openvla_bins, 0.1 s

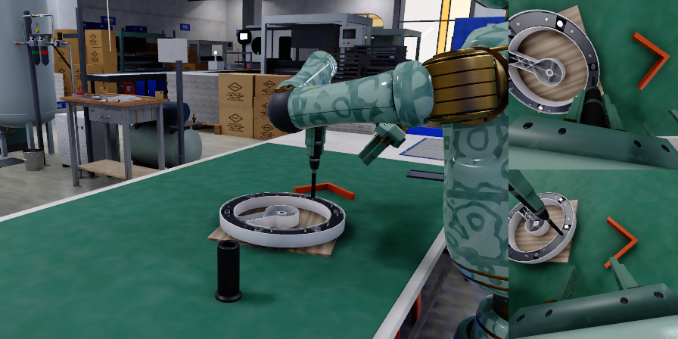R 317 -34 1273, -65 73 22, 5 -25 97, 60. L 160 -50 1179, -1 97 25, 74 -16 65, 29. Base. Camera 417, 1 -97 -25

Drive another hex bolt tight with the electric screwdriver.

128 128 128 128 128 128 139 128 129 128 128 128 128 45 128 128 128
